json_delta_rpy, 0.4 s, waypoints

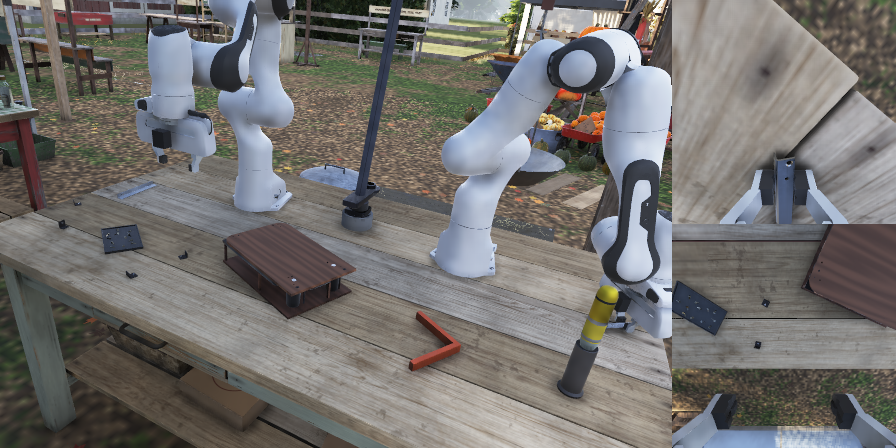R 515 -246 292, 0 0 -100, 0 100 0, 80. L 130 770 14, -3 -2 -100, 81 58 -4, 15. Camera 1263 511 648, -82 -38 -43, -45 89 8

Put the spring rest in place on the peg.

{"right": {"position": {"x": 0.0, "y": -0.1, "z": 0.1}}, "left": {"position": {"x": -0.7, "y": -0.4, "z": 0.9}, "rotation": {"roll": -0.1, "pitch": 0.1, "yaw": 0.1}, "grip": 0.11}}
